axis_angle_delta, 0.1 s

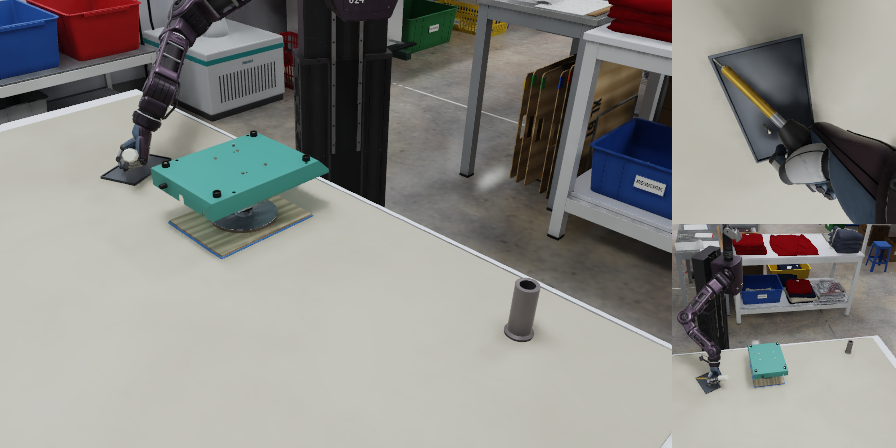R 209 -632 39, 6 -92 -38, 29 38 -88, 0, tips 29 53 86, 16 31 58, 4 30 58, -8 26 54, -18 25 52. Base. Camera 1664 -489 705, -83 22 -51, 25 97 1

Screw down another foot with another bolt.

position: -0.2 0.1 0.0; rotation: 0.50 -0.79 0.36 0.2; thumb: -0.1 0.3 -0.1; index: 0.2 0.7 -1.0; middle: 0.0 1.0 -0.9; ring: -0.1 1.0 -1.0; little: 0.1 0.8 -1.4
base: 0.0 0.0 0.0
